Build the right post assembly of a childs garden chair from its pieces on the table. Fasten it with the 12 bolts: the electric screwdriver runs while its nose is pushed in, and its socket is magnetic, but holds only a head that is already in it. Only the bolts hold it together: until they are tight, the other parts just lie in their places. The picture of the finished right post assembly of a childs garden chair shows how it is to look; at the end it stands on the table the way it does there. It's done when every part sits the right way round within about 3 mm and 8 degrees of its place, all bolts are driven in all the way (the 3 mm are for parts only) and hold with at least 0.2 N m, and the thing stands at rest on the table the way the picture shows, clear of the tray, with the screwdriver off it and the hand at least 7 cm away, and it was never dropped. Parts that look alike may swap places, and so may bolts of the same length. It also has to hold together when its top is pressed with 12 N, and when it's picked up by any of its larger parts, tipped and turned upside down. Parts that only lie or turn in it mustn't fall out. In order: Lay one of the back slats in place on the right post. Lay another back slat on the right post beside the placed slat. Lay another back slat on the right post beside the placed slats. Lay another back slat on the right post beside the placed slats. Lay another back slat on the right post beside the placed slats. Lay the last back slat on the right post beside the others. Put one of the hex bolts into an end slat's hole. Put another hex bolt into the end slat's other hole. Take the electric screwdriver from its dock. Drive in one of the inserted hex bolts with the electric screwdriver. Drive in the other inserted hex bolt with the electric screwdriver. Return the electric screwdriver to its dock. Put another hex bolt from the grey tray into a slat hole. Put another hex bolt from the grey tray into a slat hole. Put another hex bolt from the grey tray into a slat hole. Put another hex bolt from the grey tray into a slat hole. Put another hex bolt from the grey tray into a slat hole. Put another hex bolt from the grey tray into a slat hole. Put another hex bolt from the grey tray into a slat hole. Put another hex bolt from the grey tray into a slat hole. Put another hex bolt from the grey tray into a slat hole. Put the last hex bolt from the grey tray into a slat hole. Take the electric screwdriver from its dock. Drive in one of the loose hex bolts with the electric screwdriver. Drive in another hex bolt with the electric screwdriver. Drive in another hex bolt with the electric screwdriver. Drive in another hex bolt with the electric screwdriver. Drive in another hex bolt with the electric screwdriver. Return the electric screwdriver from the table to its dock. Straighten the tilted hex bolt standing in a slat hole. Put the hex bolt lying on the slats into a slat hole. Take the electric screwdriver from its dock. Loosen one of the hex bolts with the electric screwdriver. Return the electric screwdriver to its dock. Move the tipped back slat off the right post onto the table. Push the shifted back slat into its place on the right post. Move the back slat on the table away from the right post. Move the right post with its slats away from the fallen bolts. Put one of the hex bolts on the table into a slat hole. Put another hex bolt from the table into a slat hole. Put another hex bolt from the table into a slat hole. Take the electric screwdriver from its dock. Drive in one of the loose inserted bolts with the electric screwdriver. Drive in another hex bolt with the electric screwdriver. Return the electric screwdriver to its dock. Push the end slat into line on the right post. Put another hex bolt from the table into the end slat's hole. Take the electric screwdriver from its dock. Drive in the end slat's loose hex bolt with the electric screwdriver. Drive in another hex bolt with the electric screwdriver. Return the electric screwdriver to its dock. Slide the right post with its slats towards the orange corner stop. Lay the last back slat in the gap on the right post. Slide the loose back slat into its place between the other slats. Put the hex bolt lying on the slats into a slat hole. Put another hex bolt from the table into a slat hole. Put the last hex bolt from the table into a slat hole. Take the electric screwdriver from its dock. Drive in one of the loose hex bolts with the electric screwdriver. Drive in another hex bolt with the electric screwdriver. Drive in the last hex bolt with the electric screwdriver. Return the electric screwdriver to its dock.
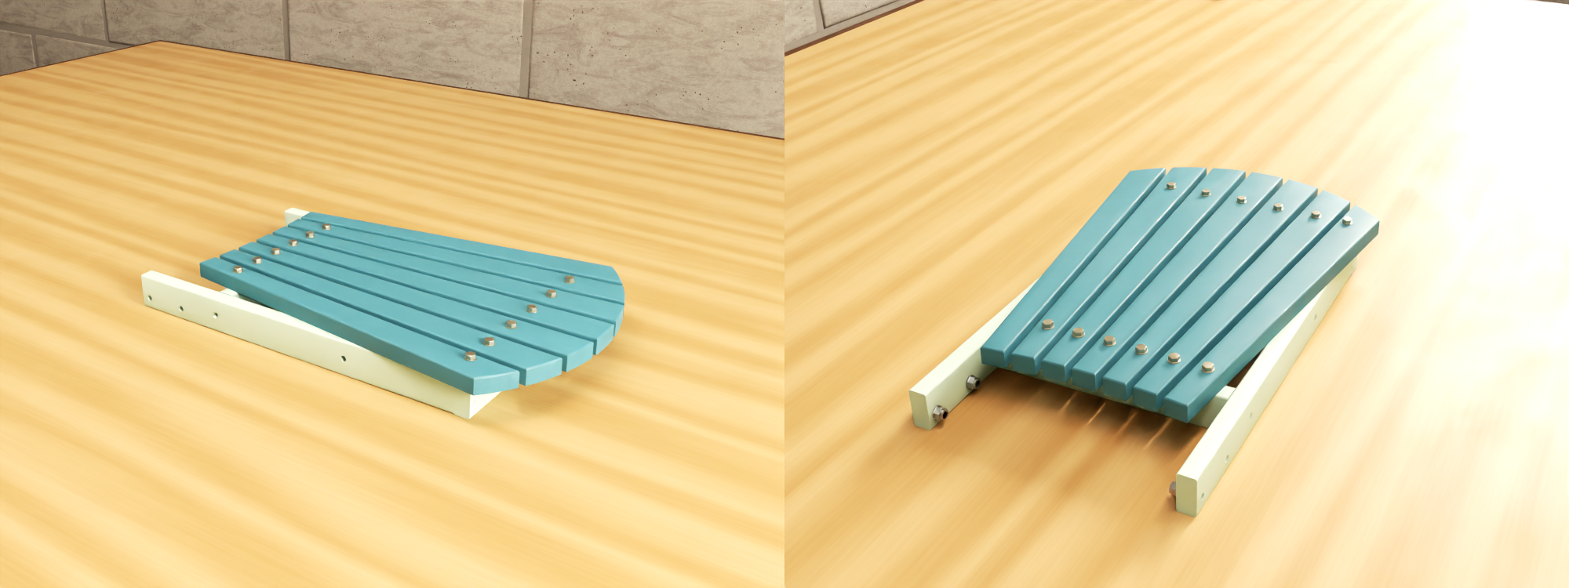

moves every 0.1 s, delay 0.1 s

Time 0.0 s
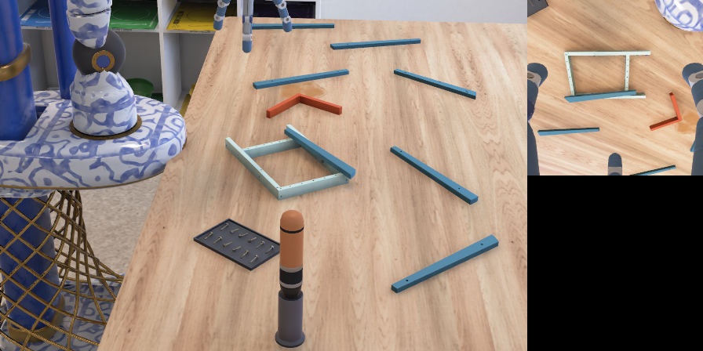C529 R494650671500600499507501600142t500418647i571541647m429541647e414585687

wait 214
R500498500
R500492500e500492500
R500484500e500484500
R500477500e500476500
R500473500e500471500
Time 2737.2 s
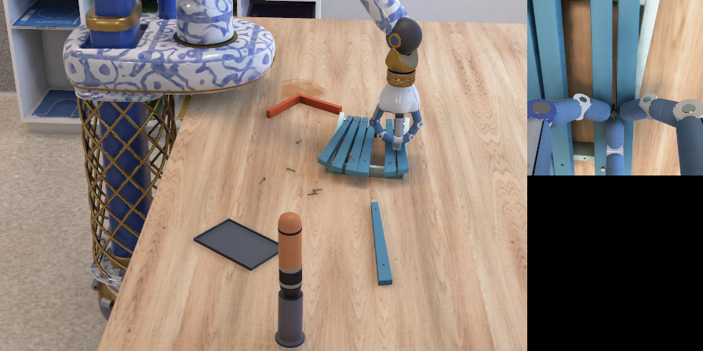C529 R573719680500600501582500443012t500486633i512507633m488507633e522608722

hold
hold
hold
hold
hold
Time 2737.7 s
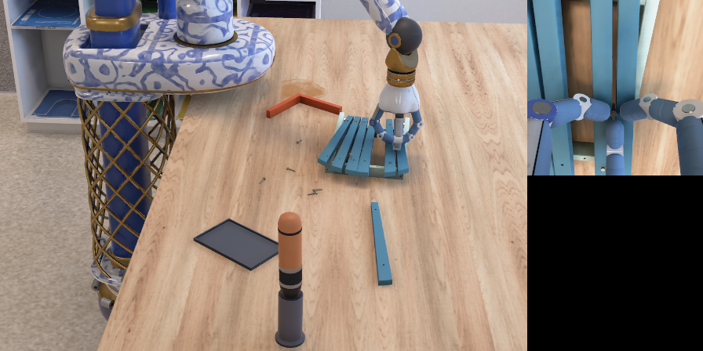C529 R573719680500600501582500443012t500486633i512507633m488507633e522608722

hold
hold
hold
R501499500500500501500
R501499501499498501500
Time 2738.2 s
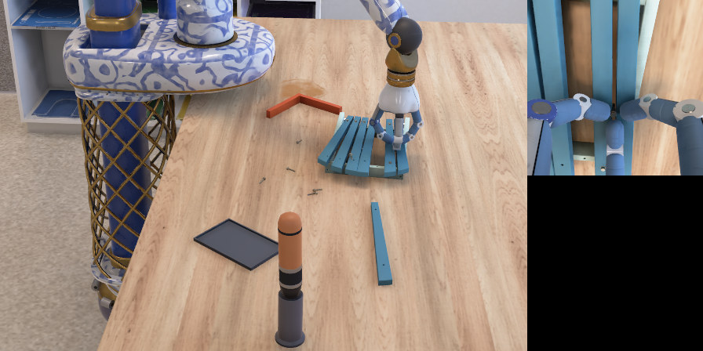C529 R573719680500600501582501443012t500486633i512507633m488507633e522608722

R501499501499486501500
R500499500500474500500
R500500500500468500500
R500500500500471500500
R500500500500498500500
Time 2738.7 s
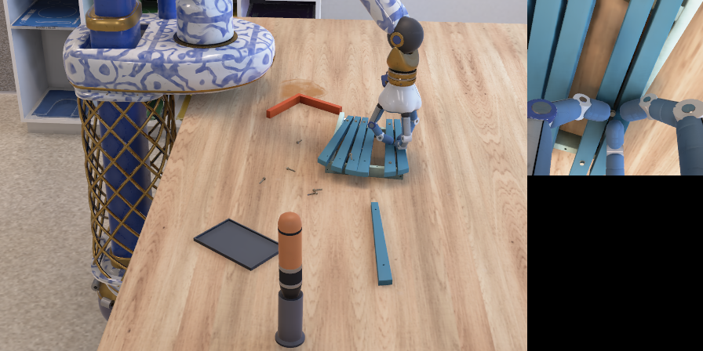C529 R573718680499600500597501476012t500486633i512507633m488507633e521608721

R500500499500528500500
R500500500500544500500
R500500501500547500500
R500499500500547500500
R500499500500540500500
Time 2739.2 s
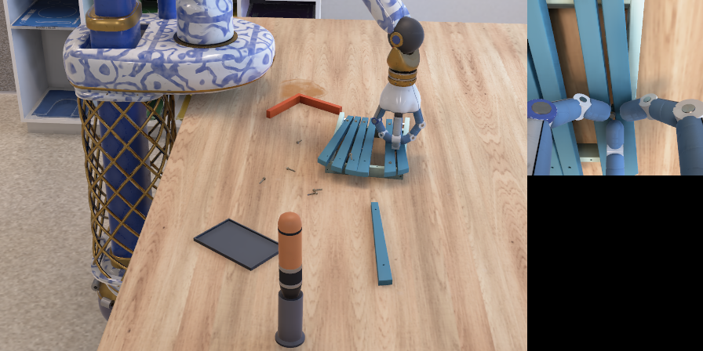C529 R573718680499600500564501423012t500486633i512507633m488507633e524608724

R500500500500507500500
R500500500500474500500
R500499499500465500500
R500499500500474500500
R500500500500487500500
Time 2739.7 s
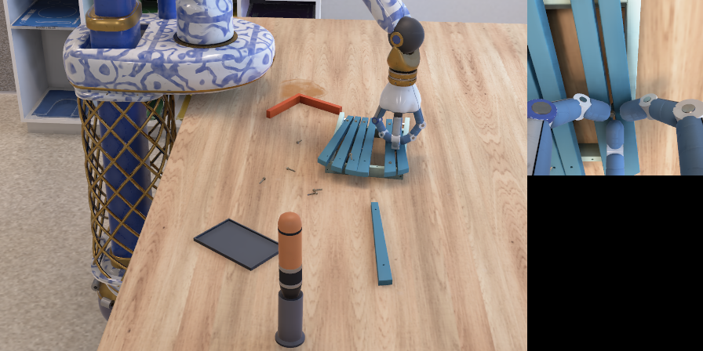C529 R573718679499600500577501436012t500486633i512507633m488507633e524608724

hold
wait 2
Rt500505500i496497500m504498500
hold
Rt500505500i496497500m504498500
Rt500505500i495498500m504497500
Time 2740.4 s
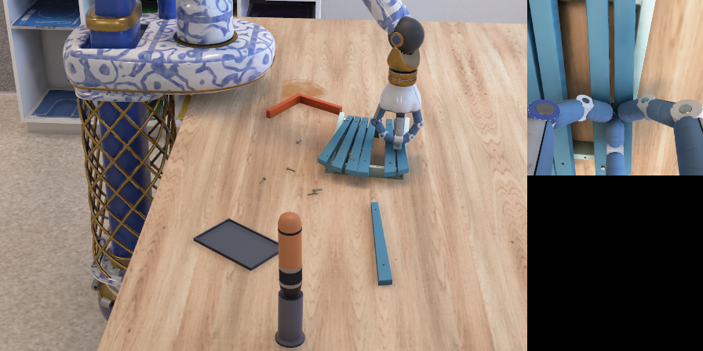C529 R573718680499600500581501442006t500489633i510505633m491506633e523608723

Rt500505500i495498500m504497500
Rt500501499i499500499m501499499
Rt500502497i497498497m504498496
Rt500504495i495497494m507496493
Rt500506496i493496494m508496494
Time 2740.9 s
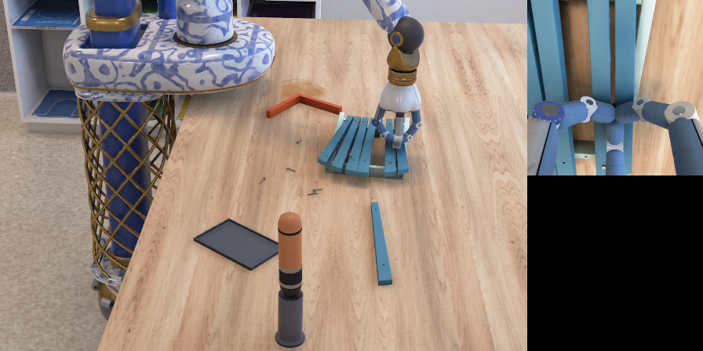C529 R573718679499600500581501442001t500491633i506504632m492504633e523608723

Ri494497495
hold
hold
R501499500i494496495
R501496500
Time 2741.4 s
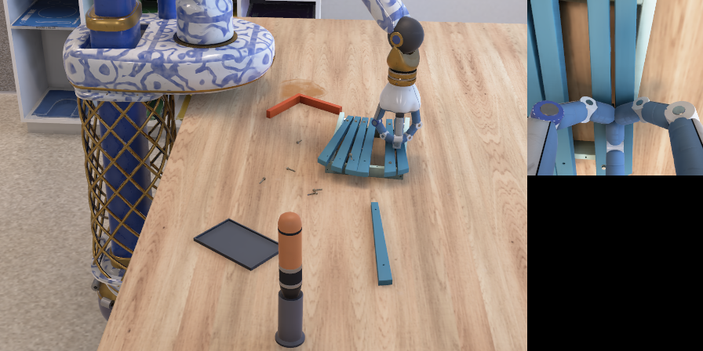C529 R573718680499600500581501442000t500492633i506504632m493504632e523608723

R501493500
R501490500i494497496
R500488500
R499487500
R498488503
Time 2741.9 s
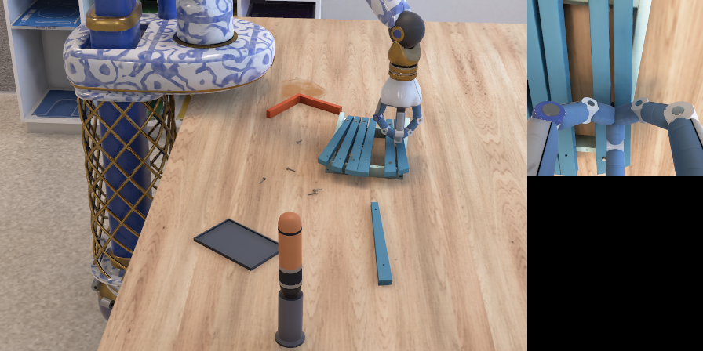C529 R573714680499600500581501442000t500493632i505503631m494504632e522605724

R497488508t500505497
R495490516500501500500
R492495526500503500500
R490499532500504500500
R490500534500504500500
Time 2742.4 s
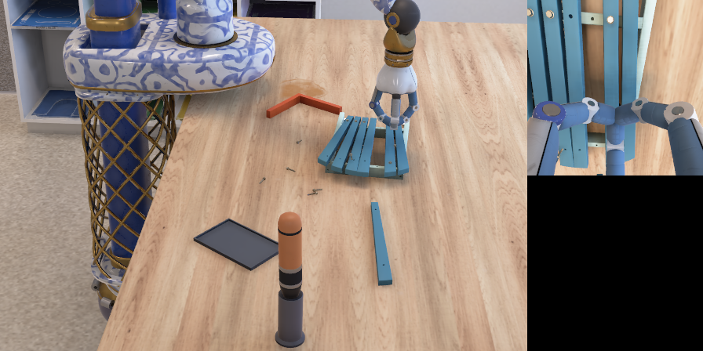C529 R571710686499600500580500440000t500493632i505503631m494504632e520599728

R490500532501503500500
R491500528501503500500
R492500524
R493501520500502501500
R495503515
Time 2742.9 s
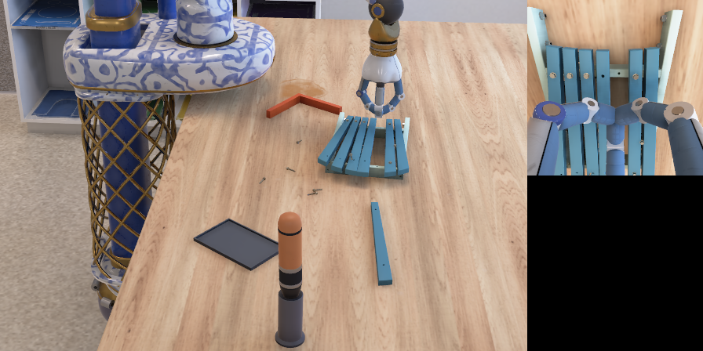C529 R565710701500600500577500436000t500493632i505503631m494504632e517591736

R498505509
R499506504501501500500
hold
hold
hold
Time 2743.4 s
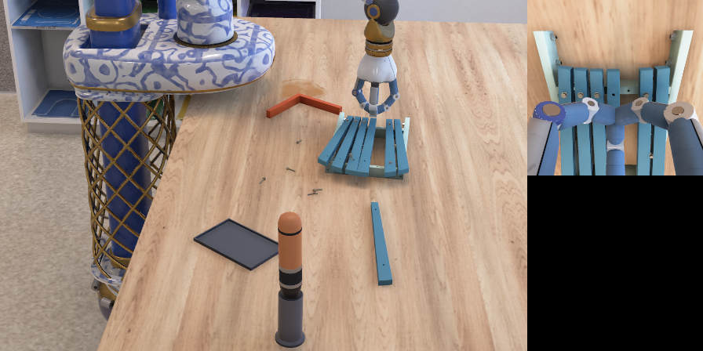C529 R563712705499600500575501434000t500493632i505503631m494504632e518590738

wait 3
R501499494500499500500t500503498i496497497m505497497
R504498486500498500500t500498499i501500499m500500499
R507500476500497500500t500494501i506503501m495503501
R510502469500497500500t500493501i507504501m493503501
R510502467500497500500
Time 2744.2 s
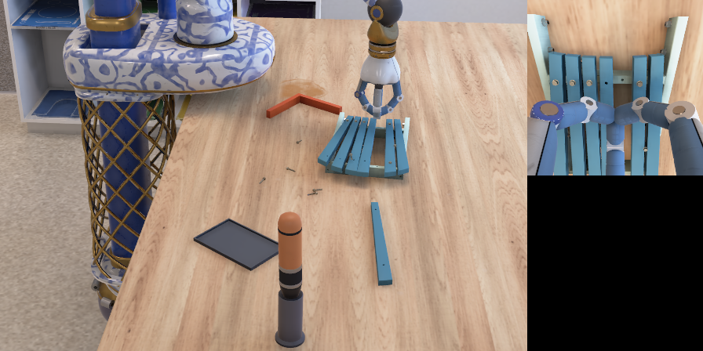C529 R565712700499600501577501436001t500491632i507504631m493504632e519592735

R510502468500497500500
R509502471499497500500m499501500
R508502474499497500500
R506501478
R505501482500498499500
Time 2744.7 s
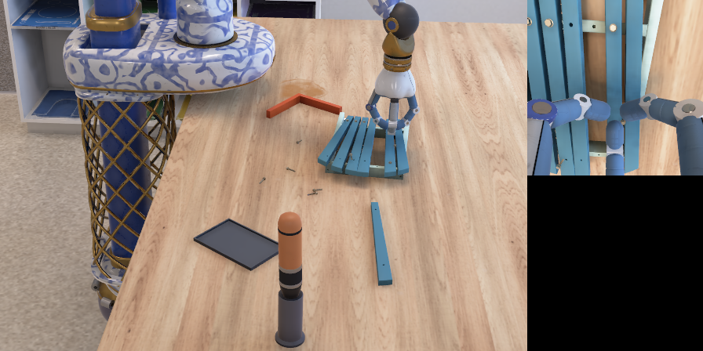C529 R572713683498600501580502441012t500486633i512507632m488507633e522603725

R503501489
hold
hold
hold
hold
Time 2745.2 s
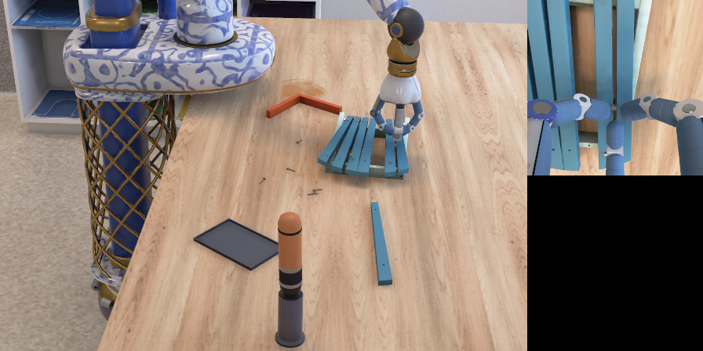C529 R573713680499600501581501442012t500486633i513507632m488507633e522605724

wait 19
R500504500
R500509499
R500511499
R500508499
R500504500
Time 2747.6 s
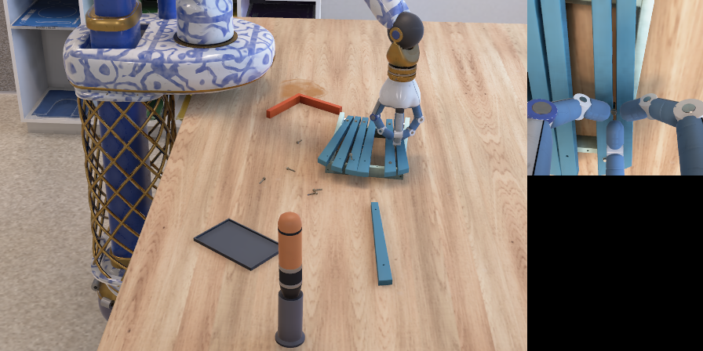C529 R573716679499600501581501442012t500486633i513507632m488507633e522607723

hold
hold
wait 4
R500501500
R500502500
hold
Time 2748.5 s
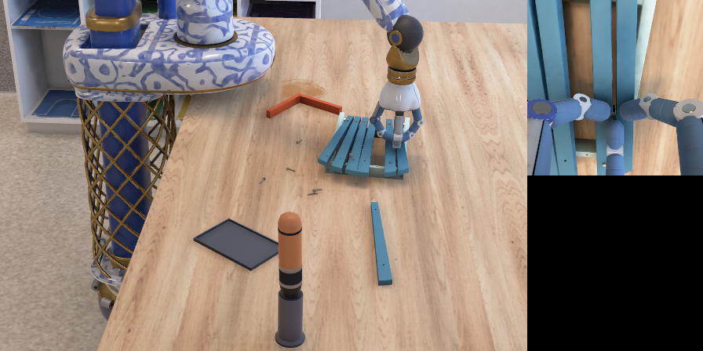C529 R573717679499600501581501442012t500486633i513507632m488507633e523608723

R500501500
hold
R500501500
R500501500
R500501500
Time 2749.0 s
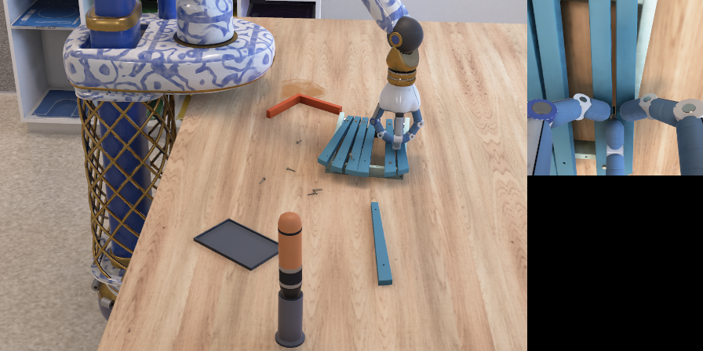C529 R573718679499600501581501442012t500486633i513507632m488507633e523608723

R500501500
hold
R500501500
hold
R500500500
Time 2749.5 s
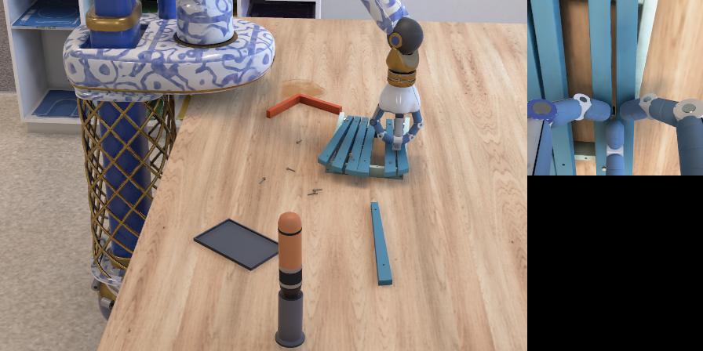C529 R573719679499600501581501442012t500486633i512507632m488507632e523608723

hold
hold
hold
hold
hold
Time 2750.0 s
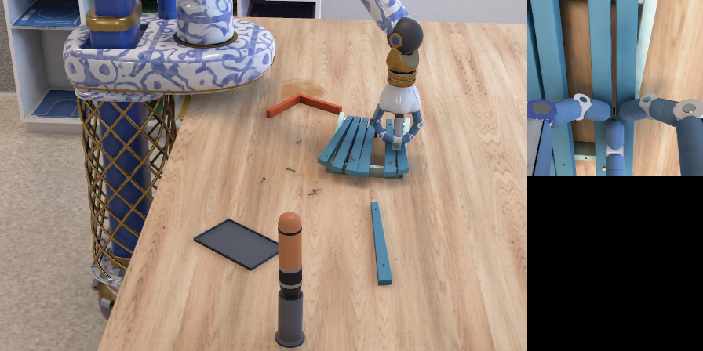C529 R573719679499600501581501442012t500486633i512507632m488507632e523608723

hold
hold
hold
hold
hold
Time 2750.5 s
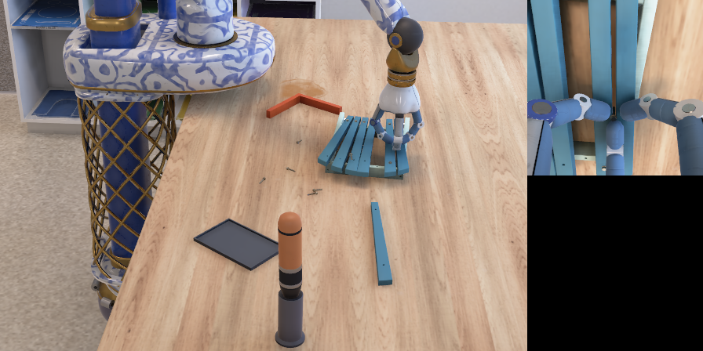C529 R573719679499600501581501442012t500486633i512507632m488507632e523608723

Rt500499500
hold
hold
hold
hold
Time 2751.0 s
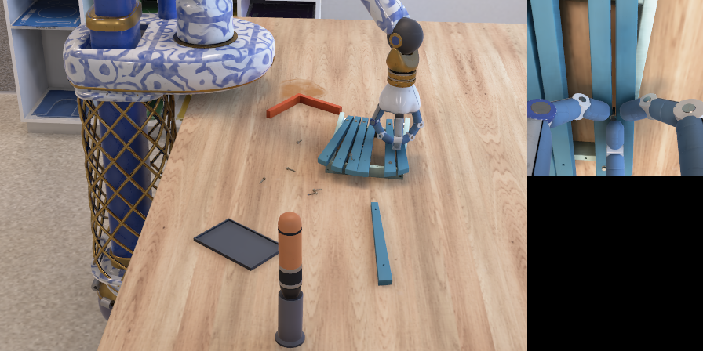C529 R573719679499600501581501442013t500485633i512507632m488507632e523608723

hold
hold
Rt500501500
hold
hold
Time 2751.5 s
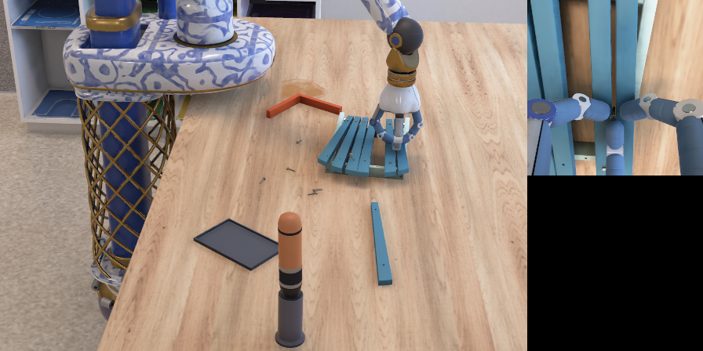C529 R573719679499600501581501442012t500486632i512507632m488507632e523608723

hold
hold
R500499499
hold
R500499499500510500500
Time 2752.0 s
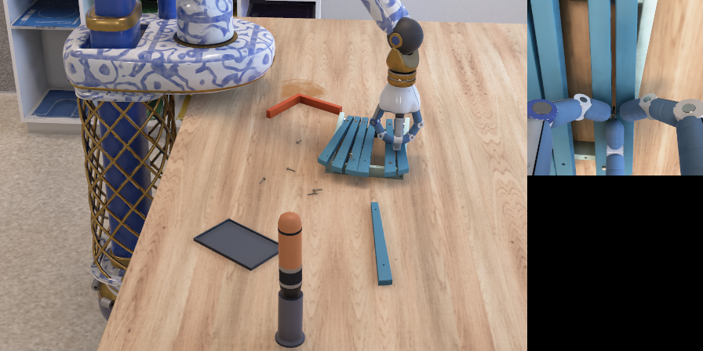C529 R573718679499600501581501442012t500486632i512507632m488507632e523608723

R500500500500524500500
R500500500500532500500
R500499500499533500500
R500499500499512500500
R500500500500480500500
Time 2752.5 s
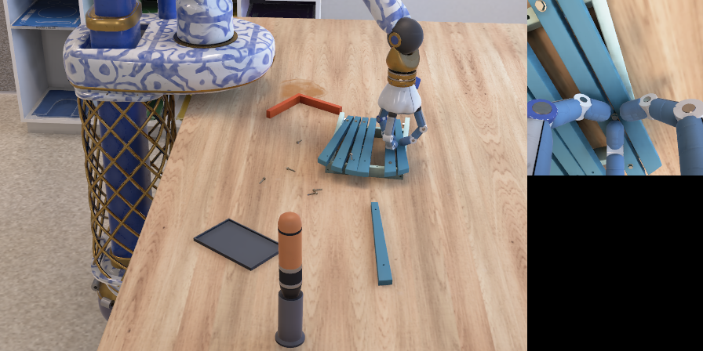C529 R573718679499600500551500414012t500486632i512507632m488507632e525608725

R499500500500459500500
R500500500500453500500
R500499501500453500500
R500500500501455500500
R500500500500482500500
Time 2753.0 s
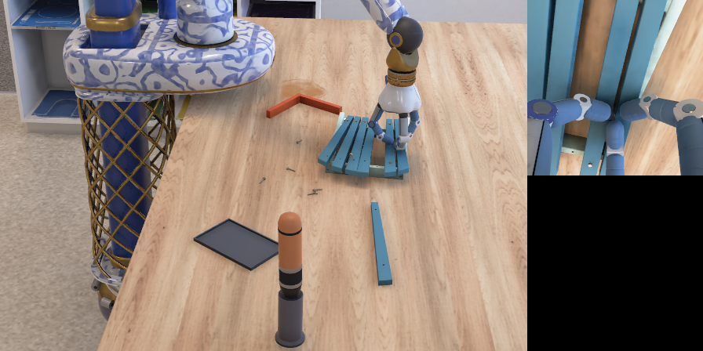C529 R573718679499600500597501475012t500486632i512507632m488507632e521608720

R500500500500519500500
R500499500500534500500
R500499500500529500500
R500500500500517500500
hold
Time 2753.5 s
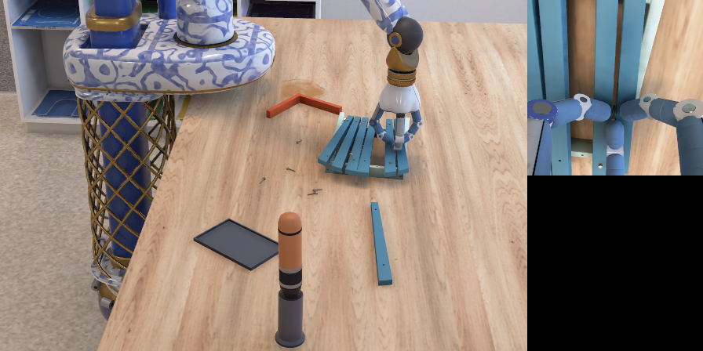C529 R573718679499600500583501444012t500486632i512507632m488507632e523608722

hold
Rt500501500i499500500m501500500
Rt500505500i496498500m504498500
hold
Rt500505500i496498500m504497500
Rt500505500i496498500m504497500
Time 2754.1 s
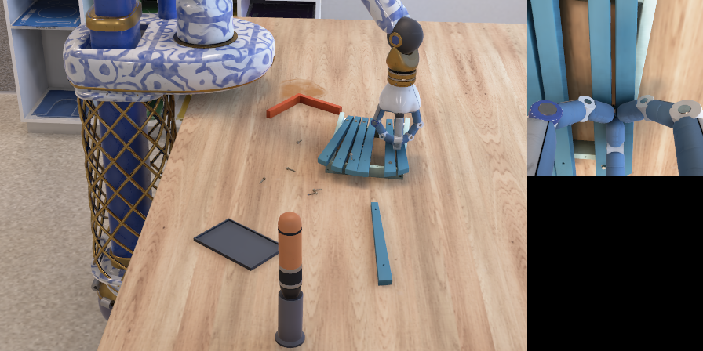C529 R573718679499600500581501442003t500491632i509505632m491505633e523608723

Rt500505500i496498500m504497500
Rt500500499i496497500m500500499
Rt500502498i498499498m503498497
Rt500504497i496497496m505497496
R500498500m506497496
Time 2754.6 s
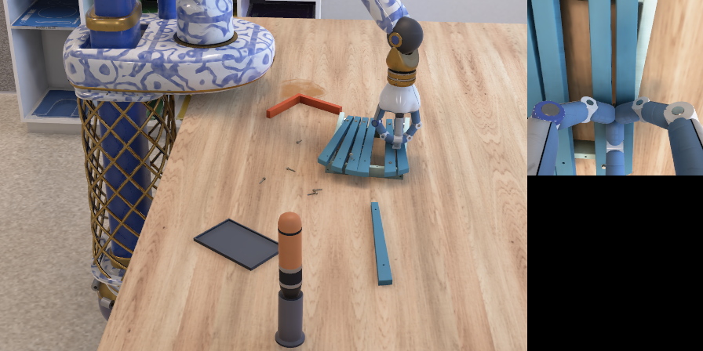C529 R573718679499600500581501442000t500492633i506504633m492504633e523608723

R500496500t500505497i496497496
R500493500t500505496i495497495m507496495
R500490500t500506496i494496495m508496495
R500488500i494496495m507496495
R500488500
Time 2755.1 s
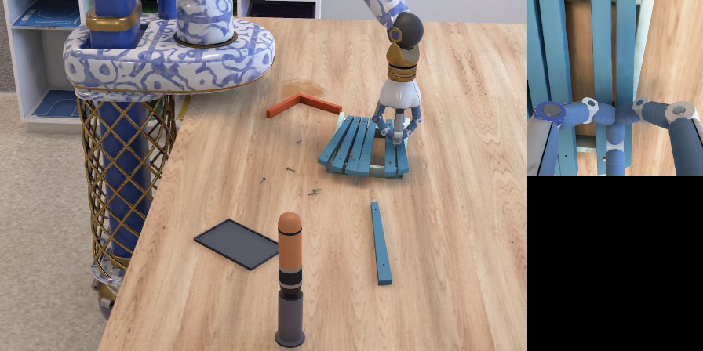C529 R573714679500600500581501442000t500493632i506504632m494504632e522606723

R499488503
R497489509500501500500
R494491518500502500500
R492496527500503500500
R490499533500504500500
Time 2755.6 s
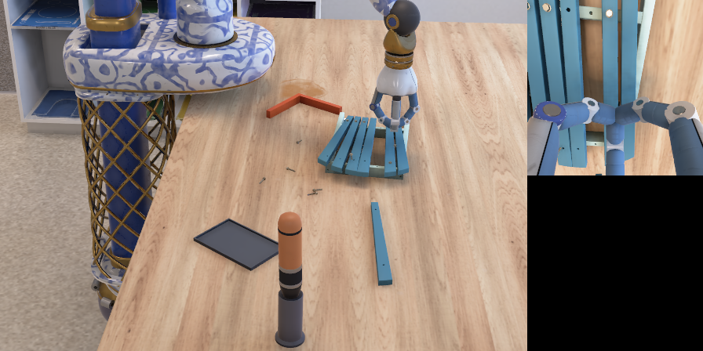C529 R570710686500600500580500440000t500493632i506504632m494504632e520599728

R490500534501504500500
R490500532501503500500
R491500528501503501500
R492500524500502501500
R494500520500502500500
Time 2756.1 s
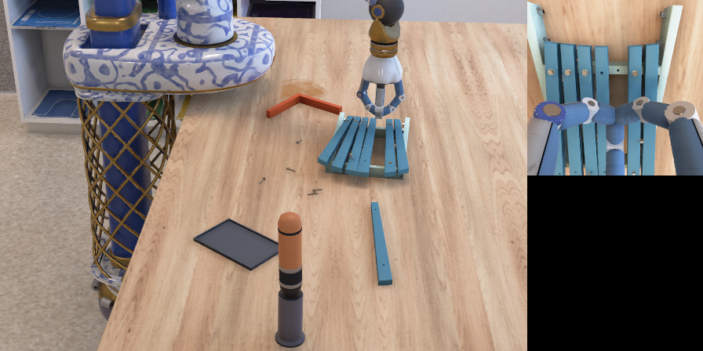C529 R565710700500600500577500436000t500493632i506504632m494504632e518592735

R496503514
R498505507
R499506503
hold
hold
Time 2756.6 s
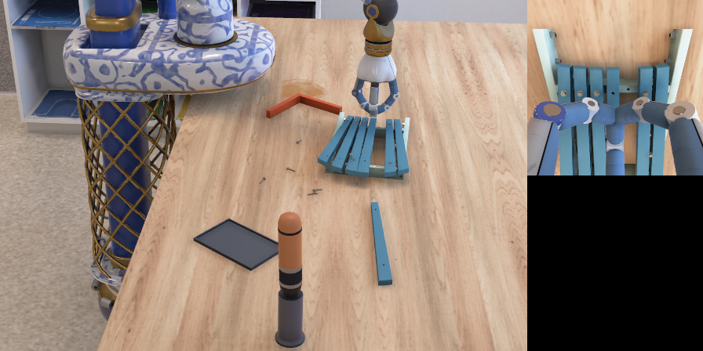C529 R563712705500600500576500435000t500493632i506504632m494504632e518590738

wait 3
R500499498
R502499491t500502498i497498497m503498497
R505499483500498500500t500497499i502501499m498501499
R508501474500497500500t500493500i506503501m494503501
R510503468500497500500
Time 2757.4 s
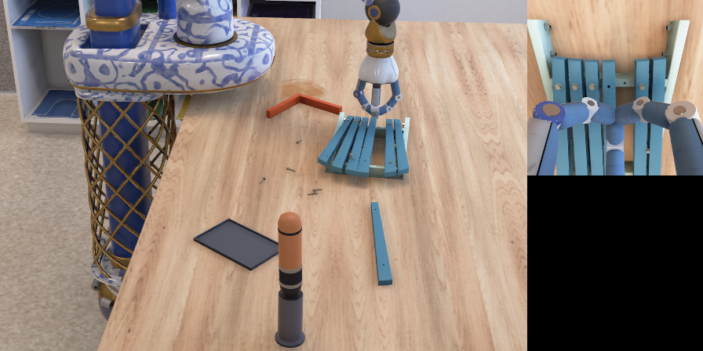C529 R564712702500600500576500435000t500492632i507504631m493504632e518591736

R510503466500497500500
R510503468500497500500m498501500
R508502472500497500500t500499500m499501500
R508501475499497500500
R506501479
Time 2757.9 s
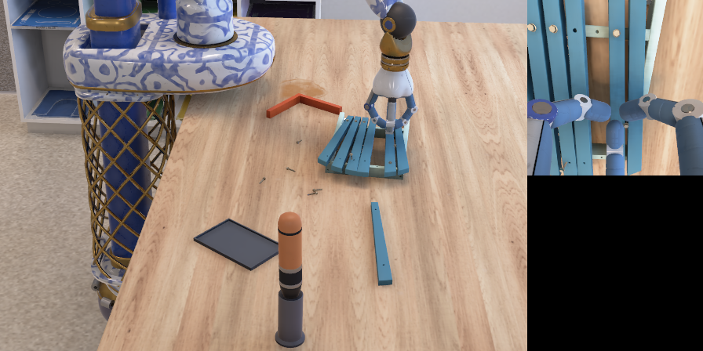C529 R570713686499600501580501440011t500486632i512507632m488507633e521601727

R505501485499498499500
R502501491500499499500
hold
hold
hold
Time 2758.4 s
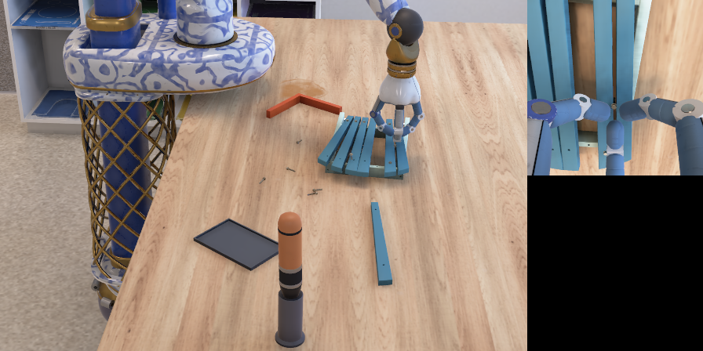C529 R573714679500600501581501442012t500486632i512507633m488507633e521605723

hold
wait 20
R500501500
R501505501
R501509501
R500509501
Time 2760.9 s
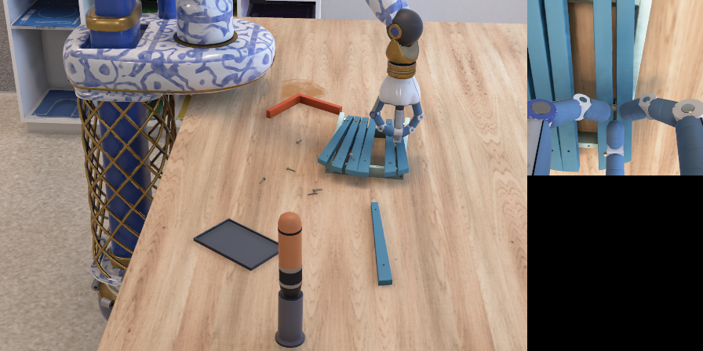C529 R573715679500600501581500442012t500486632i512507633m488507633e522606723

R500506501
R500503501
R500501500
hold
hold
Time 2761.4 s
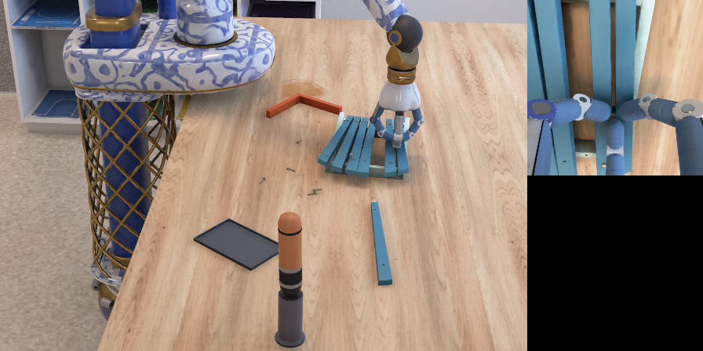C529 R573717679500600501581500442012t500486632i512507633m488507633e523607723

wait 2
R500500500
R500501500
R500502500
R500502500
hold
R499501500
hold
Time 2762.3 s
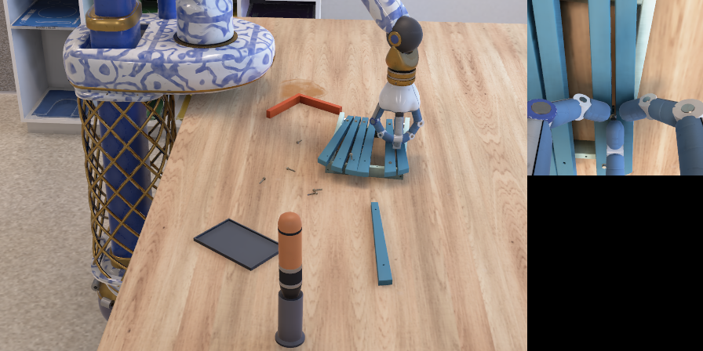C529 R573718679500600501581500442012t500486632i512507633m488507632e523608723

R500500500
hold
hold
hold
Rm499500501
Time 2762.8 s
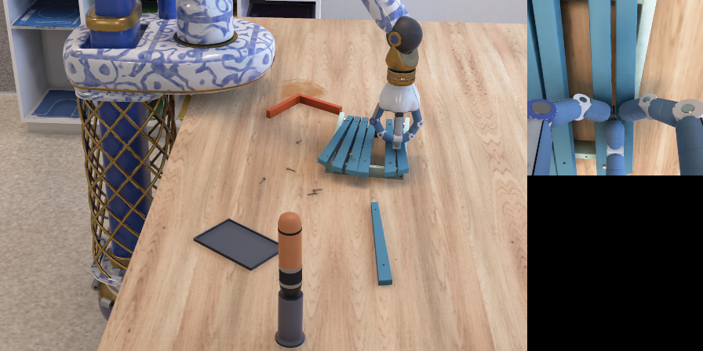C529 R573718679500600501581500442012t500486632i512507633m488507632e523608723

hold
hold
hold
hold
Rm499501501
